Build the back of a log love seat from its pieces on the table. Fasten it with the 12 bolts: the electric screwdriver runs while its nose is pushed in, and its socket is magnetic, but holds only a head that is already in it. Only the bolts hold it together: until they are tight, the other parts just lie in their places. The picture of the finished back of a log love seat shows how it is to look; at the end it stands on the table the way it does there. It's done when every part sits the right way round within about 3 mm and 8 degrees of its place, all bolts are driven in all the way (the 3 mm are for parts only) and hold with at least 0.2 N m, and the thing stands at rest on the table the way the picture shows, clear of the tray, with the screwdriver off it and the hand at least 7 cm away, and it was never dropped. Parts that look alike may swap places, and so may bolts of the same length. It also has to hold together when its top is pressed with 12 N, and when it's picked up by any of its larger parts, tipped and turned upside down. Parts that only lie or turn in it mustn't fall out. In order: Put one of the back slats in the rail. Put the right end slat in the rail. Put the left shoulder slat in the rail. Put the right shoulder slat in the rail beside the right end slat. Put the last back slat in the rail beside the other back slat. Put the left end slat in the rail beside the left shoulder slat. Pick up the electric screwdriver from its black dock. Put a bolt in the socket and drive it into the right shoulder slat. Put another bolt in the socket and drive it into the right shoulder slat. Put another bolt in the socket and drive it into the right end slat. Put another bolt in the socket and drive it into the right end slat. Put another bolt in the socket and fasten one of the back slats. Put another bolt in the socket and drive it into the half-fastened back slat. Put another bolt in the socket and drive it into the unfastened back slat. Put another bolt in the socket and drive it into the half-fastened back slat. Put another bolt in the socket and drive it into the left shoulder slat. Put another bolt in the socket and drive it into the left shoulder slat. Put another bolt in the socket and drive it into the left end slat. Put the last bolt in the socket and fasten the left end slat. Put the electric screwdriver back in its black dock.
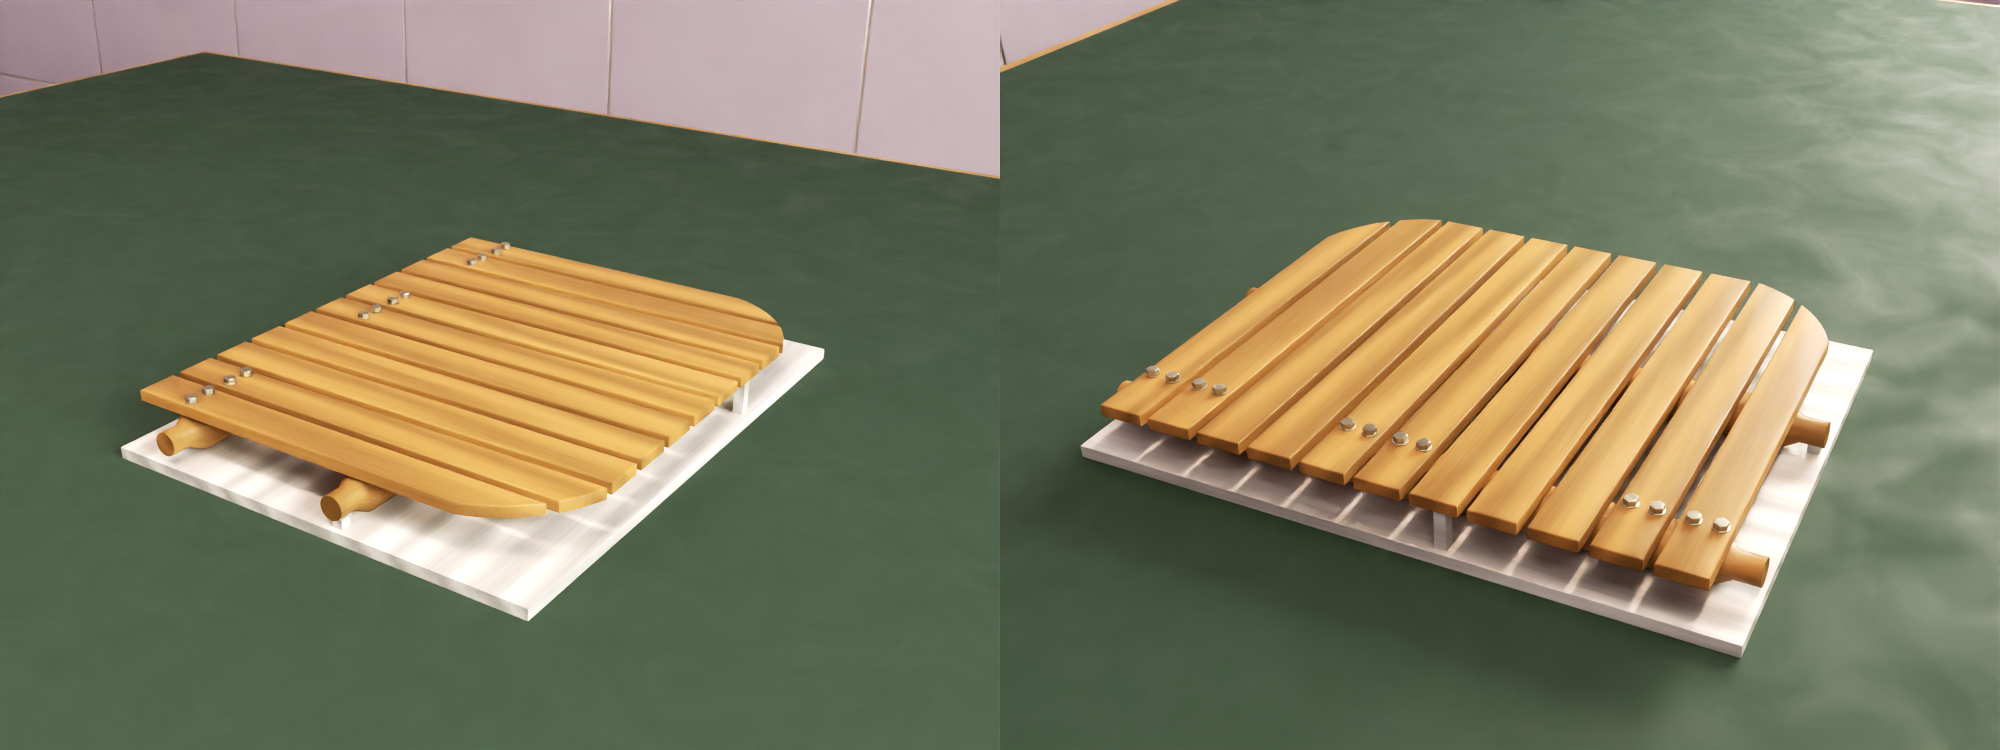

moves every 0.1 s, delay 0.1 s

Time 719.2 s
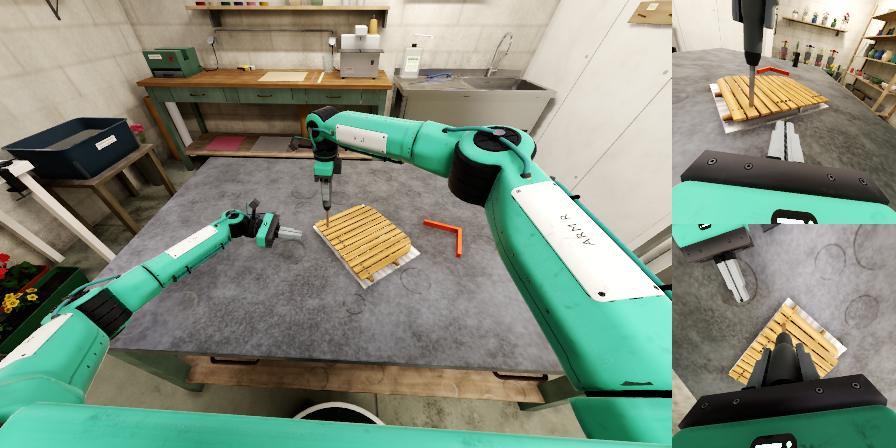C544 R492608394500600500511499599034e560546330 L471637378598519496496500400002e378612296

hold
hold
hold
R501503499
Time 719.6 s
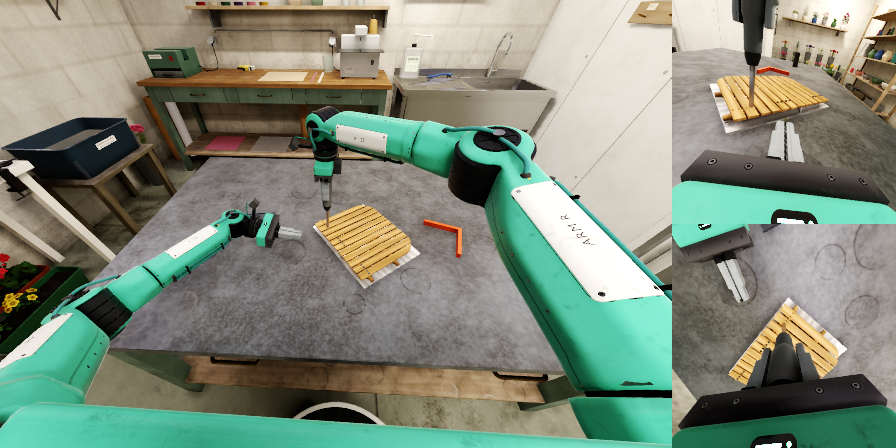C544 R492608394500600500511500599034e560546330 L471637378598519496496500400002e378612296

hold
hold
R501503499
R501504499
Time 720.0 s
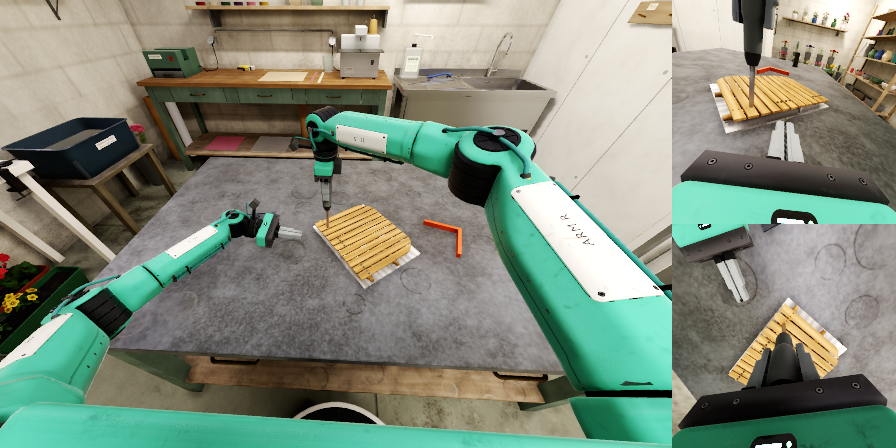C544 R492608394500600500511500599034e560546330 L471637378598519496496500400002e378612296

hold
hold
hold
hold
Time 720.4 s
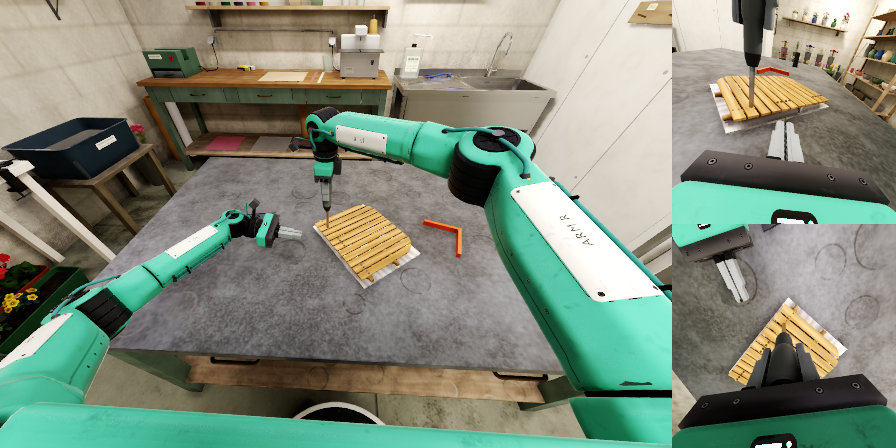C544 R492608395500600500511500599034e560546330 L471637378598519496496500400002e378612296

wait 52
R501500499
R501498499
R499498498501500499500
R496499496503500496500
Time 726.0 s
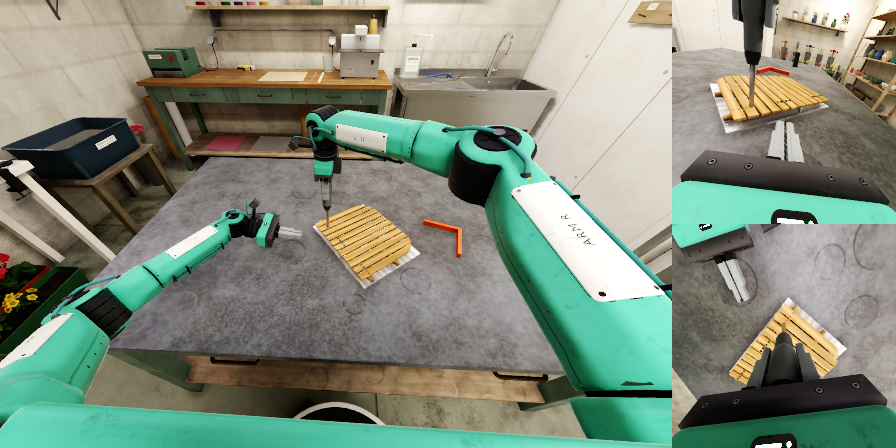C544 R492608394501600500511500599034e560546330 L471637378598519496496500400002e378612296

R491500492505500492500
R487501490507500490500
R486502489508500488500
R485503488508500488500
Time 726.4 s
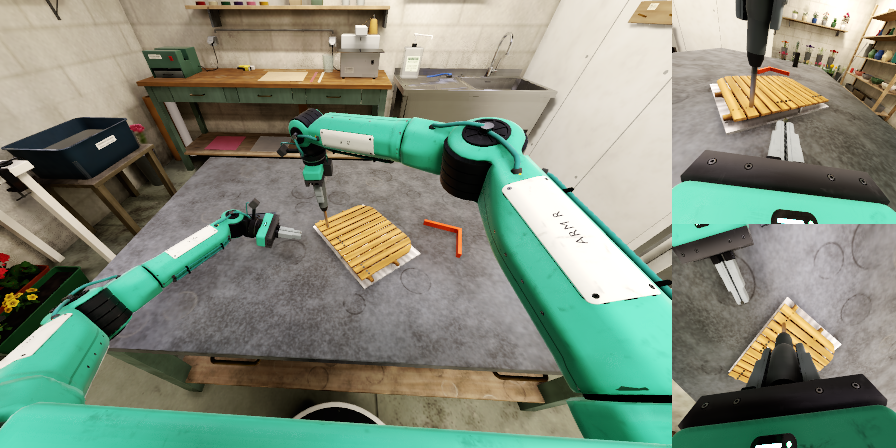C544 R488608391513599509510490599034e555543329 L471637378598519496496500400002e378612296

R486504489508500489500
R487504490507500490500
R490504491505500492500
R492503493504500494500
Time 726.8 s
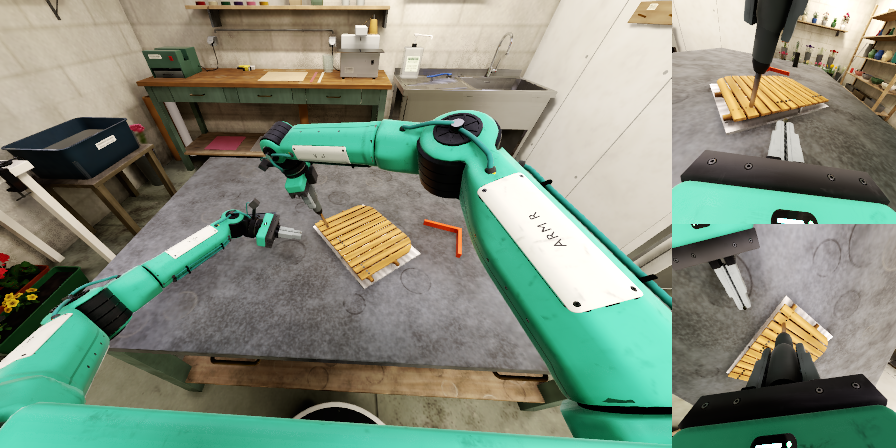C544 R482609387530593520508477597034e544540327 L471637378598519496496500400002e378612296

R496500495502500497500
R499496497
R501487498e497494498
R501477499499499500500
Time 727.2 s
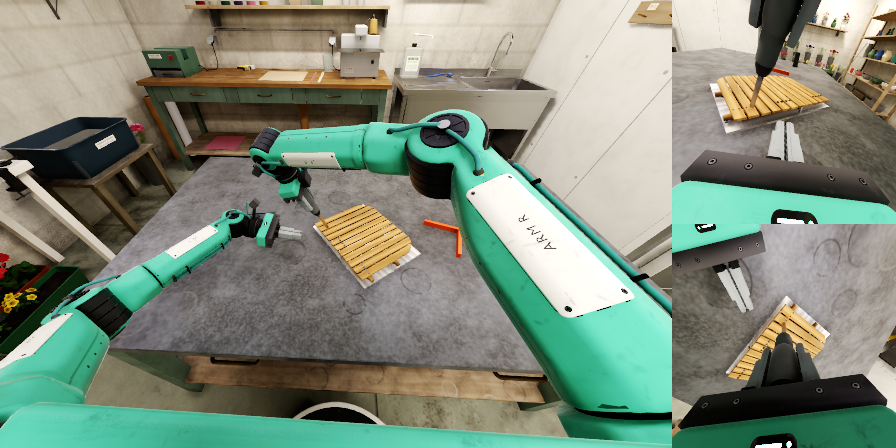C544 R480609386534591522506474596034e540540326 L471637378598519496496500400002e378612296

R498472498494487500500
R497472497487471500500
R498477497483460501500
R497481496481455502500
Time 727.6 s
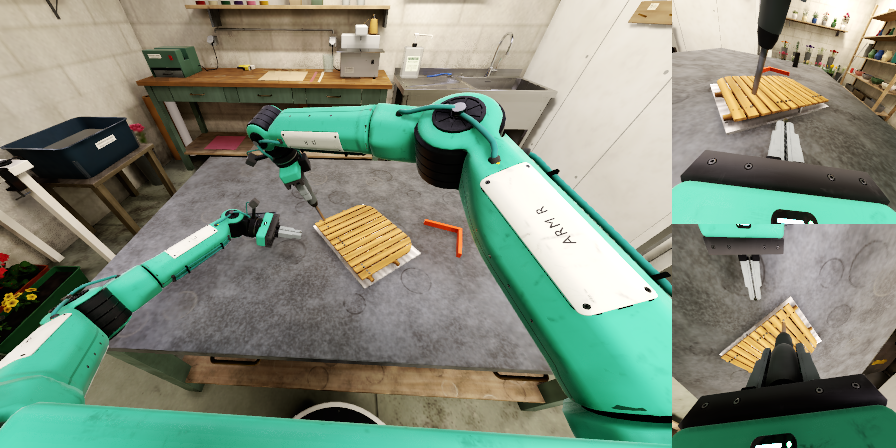C544 R479598386528594519479486597034e541534325 L471636378598519496496500400002e378612296

R495485495482453503500
R493486495484452504500
R491486494487451506500
R490487493489452507500
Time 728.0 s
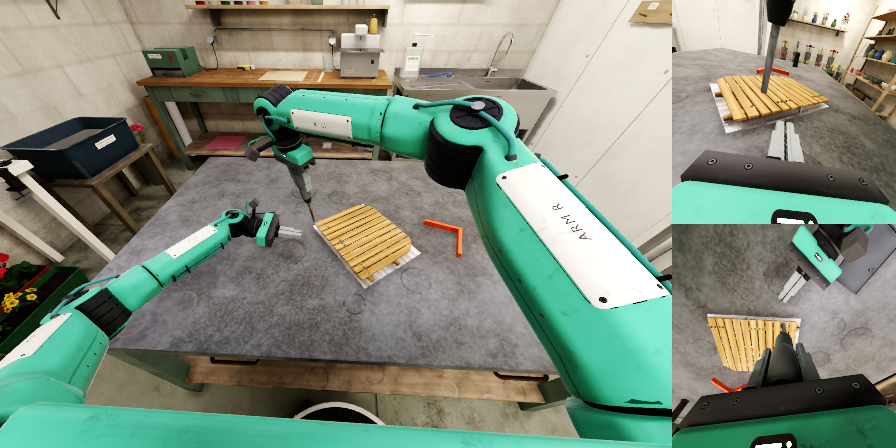C544 R476593384513599509422505562034e546535326 L471636378598519496496500400002e378612296

R489490492491457507500
R489496492493464506500
R492502495496478504500
R497507497499491502500
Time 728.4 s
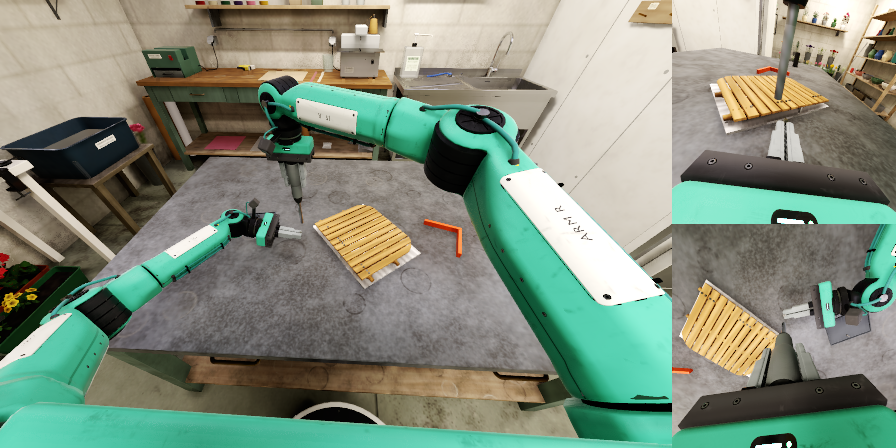C544 R471590381501600501400501508034e547538327 L471636378598519496496500400002e378612296

R500507498
R502502498
R502498498500500500500
hold
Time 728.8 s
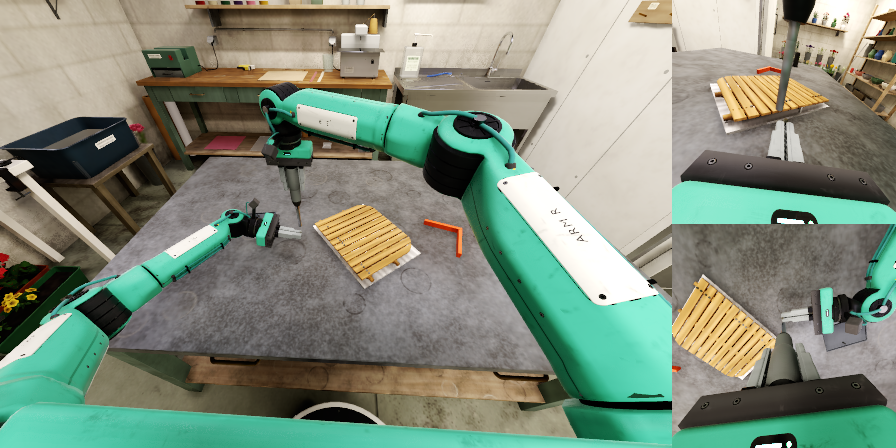C544 R470593381500600500400500504034e548540328 L471637378598519496496500400002e378612296

R501498499
hold
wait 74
L501497501
L500494503
